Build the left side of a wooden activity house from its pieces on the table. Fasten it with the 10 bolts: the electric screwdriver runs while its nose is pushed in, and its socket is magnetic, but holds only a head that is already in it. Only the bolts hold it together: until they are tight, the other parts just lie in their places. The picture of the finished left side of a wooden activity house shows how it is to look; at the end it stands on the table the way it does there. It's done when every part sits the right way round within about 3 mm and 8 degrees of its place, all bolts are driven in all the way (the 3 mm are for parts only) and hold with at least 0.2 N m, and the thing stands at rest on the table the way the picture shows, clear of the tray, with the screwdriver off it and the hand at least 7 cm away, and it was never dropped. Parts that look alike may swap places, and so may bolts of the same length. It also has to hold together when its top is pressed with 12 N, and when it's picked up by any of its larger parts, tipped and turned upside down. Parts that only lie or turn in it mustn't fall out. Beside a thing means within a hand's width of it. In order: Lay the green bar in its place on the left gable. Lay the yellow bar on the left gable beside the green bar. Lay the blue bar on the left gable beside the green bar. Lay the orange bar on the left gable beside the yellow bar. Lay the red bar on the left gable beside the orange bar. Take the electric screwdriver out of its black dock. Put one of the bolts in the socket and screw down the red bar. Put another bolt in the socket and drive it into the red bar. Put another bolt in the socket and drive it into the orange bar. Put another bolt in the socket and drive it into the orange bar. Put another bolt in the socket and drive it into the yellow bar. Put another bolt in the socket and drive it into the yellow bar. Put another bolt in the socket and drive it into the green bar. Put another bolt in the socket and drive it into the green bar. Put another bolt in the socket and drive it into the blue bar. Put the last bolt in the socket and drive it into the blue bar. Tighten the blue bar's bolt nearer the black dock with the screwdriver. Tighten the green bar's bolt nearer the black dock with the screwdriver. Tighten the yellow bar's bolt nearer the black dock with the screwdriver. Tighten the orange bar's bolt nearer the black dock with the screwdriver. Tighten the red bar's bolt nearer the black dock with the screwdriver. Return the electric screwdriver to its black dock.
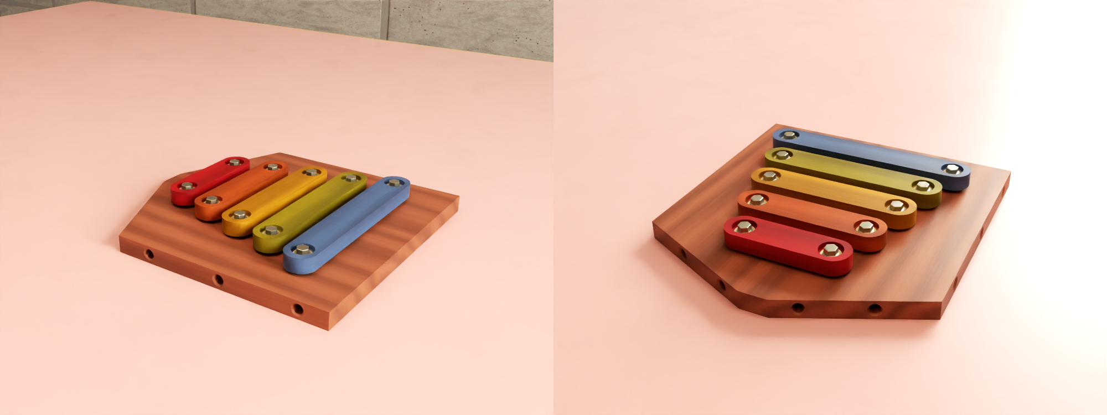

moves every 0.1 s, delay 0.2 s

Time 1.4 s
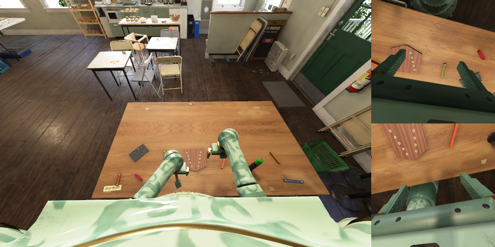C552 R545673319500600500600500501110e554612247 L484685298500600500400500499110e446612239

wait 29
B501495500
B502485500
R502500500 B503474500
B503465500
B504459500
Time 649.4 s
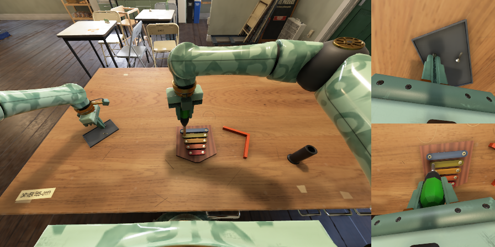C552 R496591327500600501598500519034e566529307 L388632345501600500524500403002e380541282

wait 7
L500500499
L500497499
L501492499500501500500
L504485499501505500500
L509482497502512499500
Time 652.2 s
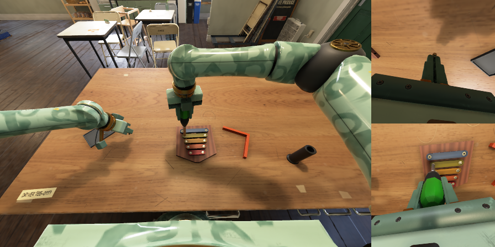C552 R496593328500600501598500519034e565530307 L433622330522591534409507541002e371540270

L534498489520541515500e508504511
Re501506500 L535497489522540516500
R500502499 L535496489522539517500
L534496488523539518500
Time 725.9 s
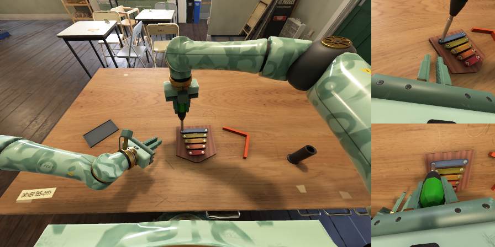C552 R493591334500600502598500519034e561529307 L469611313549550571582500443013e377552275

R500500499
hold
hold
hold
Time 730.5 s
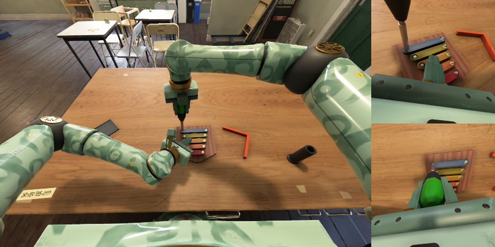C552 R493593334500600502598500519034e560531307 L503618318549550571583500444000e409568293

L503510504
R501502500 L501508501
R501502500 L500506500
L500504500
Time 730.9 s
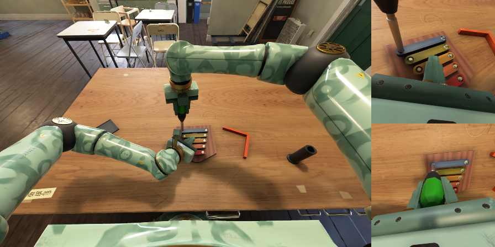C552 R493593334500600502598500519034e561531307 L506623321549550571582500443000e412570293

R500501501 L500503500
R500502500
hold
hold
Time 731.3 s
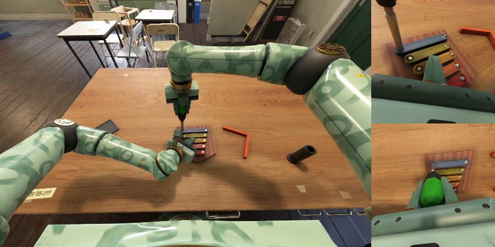C552 R493593335499600502598500519034e561532307 L506625322549550571582500443000e413571293

R500502500
hold
hold
hold
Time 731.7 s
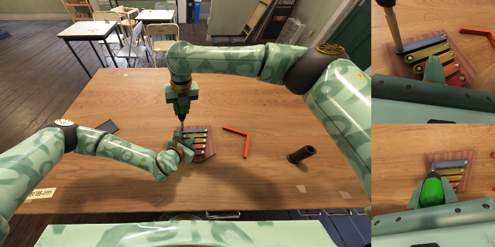C552 R493593335499600502598500519034e561532307 L506625322549550572582500443000e413571293

hold
hold
hold
hold
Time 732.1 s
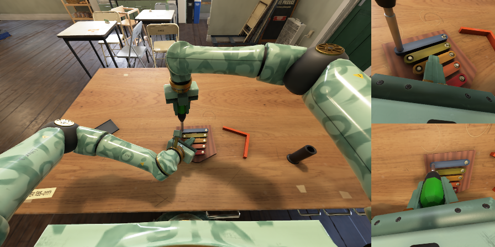C552 R493593335500600502598500519034e561532307 L506625322549550572582500443000e413571293

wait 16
R500502500
R500504500
R500505499
R500505499
R500505500
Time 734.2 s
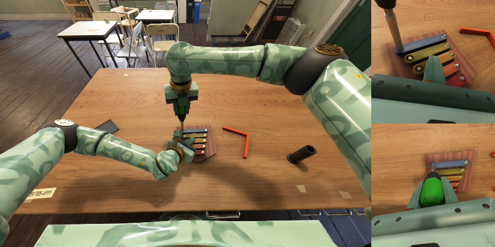C552 R493594335500600502598500519034e561532307 L506625322549550572582500443000e413571293

hold
hold
R500504500
hold
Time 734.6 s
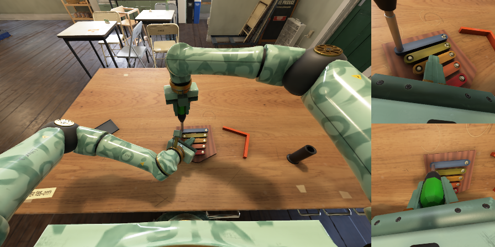C552 R493594335500600502598500519034e561532307 L506625322549550572582500443000e413571293

R500504500
hold
R500504500
hold
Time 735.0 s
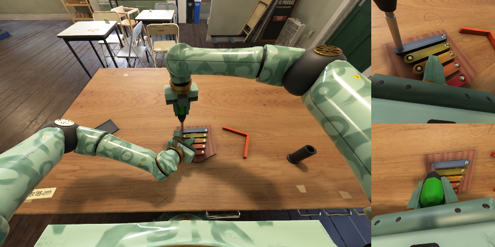C552 R493594335500600502598500519034e560532307 L506625322549550572582500443000e413571293

hold
hold
R500504500
hold
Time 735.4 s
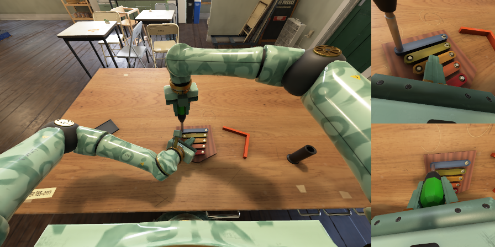C552 R493594335500600502598500519035e560532307 L506625322549550572582500443000e413571293

hold
hold
hold
hold
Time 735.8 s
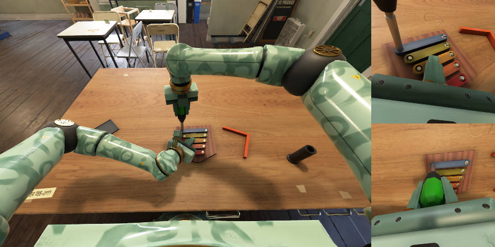C552 R493594335500600502598500519035e560532307 L506625322549550572582500443000e413571293

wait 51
R500503500
R500501500
R500498500
R500495500
R500492500
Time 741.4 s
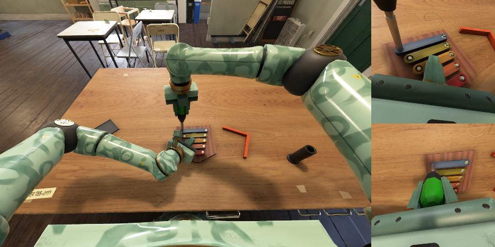C552 R493594334500600502598500519035e560532307 L506625322549550572582500443000e413571293

R500488499
R505484499
R512485500
R523489502
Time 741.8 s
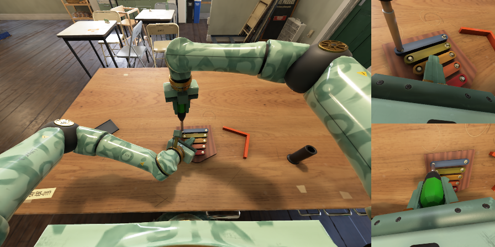C552 R493591334499600502598500519035e561530307 L506625321549550572582500443000e413571293

R533494502
R540498502
R541500502
R537501502
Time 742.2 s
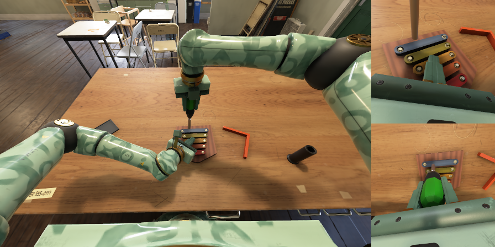C552 R504587335499600502598500519035e569528306 L506625321549550571582500443000e413571293

R531502501
R521502501
R511502500
R504501500
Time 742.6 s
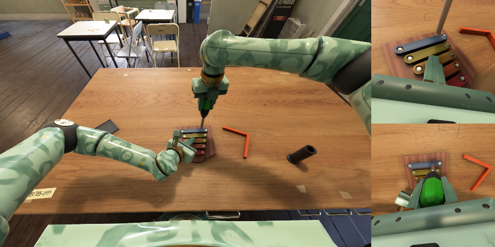C552 R518588335499600502598500519035e582528303 L506625321549550571582500443000e413571293

hold
hold
hold
hold
hold
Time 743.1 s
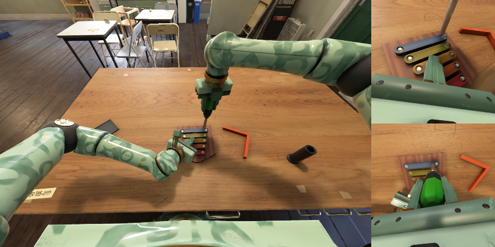C552 R520589336500600502598500519035e585529302 L506625322549550572582500443000e413571293

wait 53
R502500500
R505502500
R508504500
R508505499
R506506499
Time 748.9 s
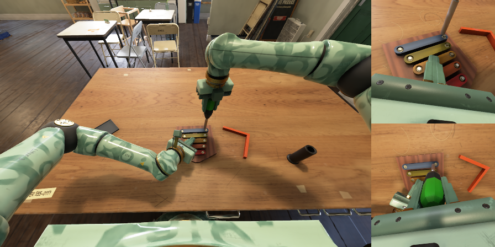C552 R521590336500600502598500519035e586529302 L506625322549550572582500443000e413571293

R503505500
R501505500
R500506500
R500506500
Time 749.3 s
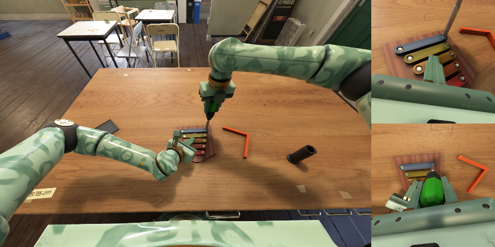C552 R523592336499600502598500519035e588531301 L506625322549550572582500443000e413571293

R500505500
hold
hold
R500503499
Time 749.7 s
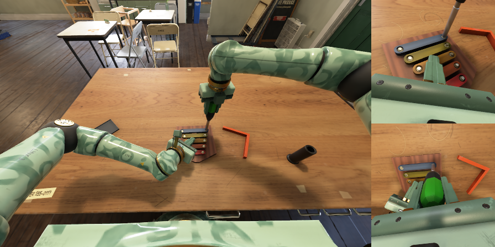C552 R523593336499600502598500519034e588532301 L506625322549550572582500443000e413571293

hold
R500503500
R500503500
hold
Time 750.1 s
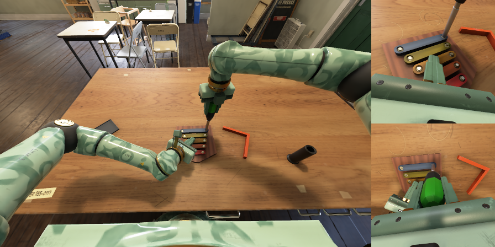C552 R523593336499600502598500519034e588532301 L506625322549550572582500443000e413571293

R500503499
R500504500
hold
R500504500
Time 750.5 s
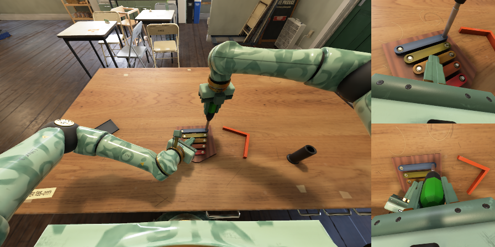C552 R523594336500600502598500519034e587532301 L506625322549550572582500443000e413571293

R500504499
R500504499
R500504500
R500504500
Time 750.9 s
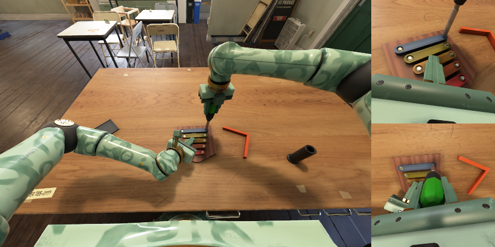C552 R523594336500600502598500519034e587532301 L506625322549550572582500443000e413571293

hold
hold
R501504500
hold
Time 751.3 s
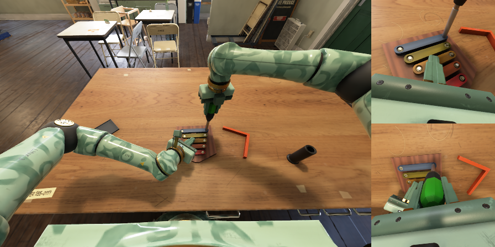C552 R523594336500600502598500519034e587533301 L506625322549550572582500443000e413571293

hold
hold
hold
hold
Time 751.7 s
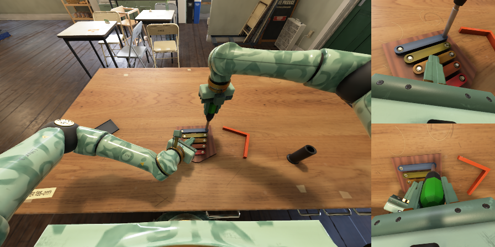C552 R523594336499600502598500519034e588533301 L506625322549550572582500443000e413571293

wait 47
R500502500
R500500500
R500497500
R500494499
R500492498
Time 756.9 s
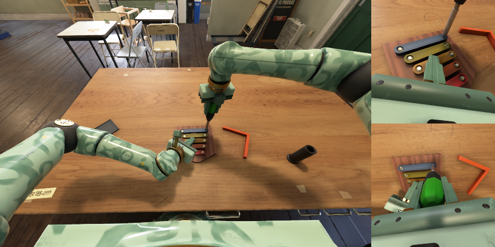C552 R523594336499600502598500519034e588532301 L506625322549550572582500443000e413571293

R499489497
R498489493
R497491491
R498494491
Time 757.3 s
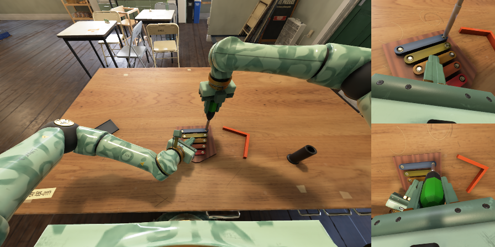C552 R523591335499600502598500519034e588530301 L506625322549550572582500443000e413571293

R498496493
hold
hold
hold
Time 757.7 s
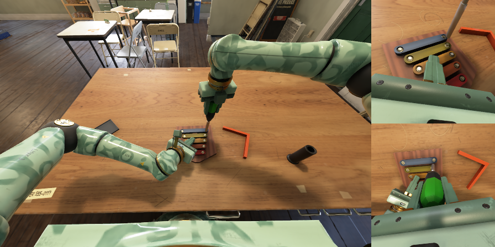C552 R522589332500600502598500519034e588529301 L506625322549550572582500443000e413571293

hold
R500499499
hold
hold
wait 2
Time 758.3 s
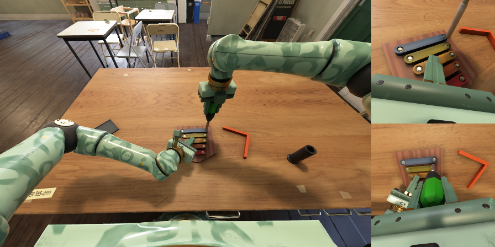C552 R522589332500600502598500519034e588528301 L506625322549550572582500443000e413571293

hold
hold
hold
hold
hold
hold
hold
hold
hold
hold
hold
hold
hold
hold
hold
hold
hold
hold
R500498500
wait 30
R499500498
R499501496
R498502493
R498504491
R498506492
R499506496
